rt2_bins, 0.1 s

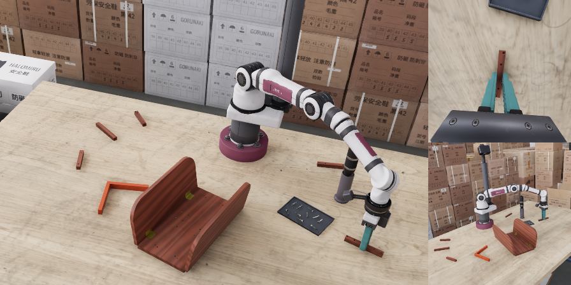R 362 437 19, 0 0 -100, -96 29 0, 12. Camera 1606 226 1195, -79 -16 -59, -25 97 7

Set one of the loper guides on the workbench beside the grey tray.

0 125 127 134 128 128 124 255
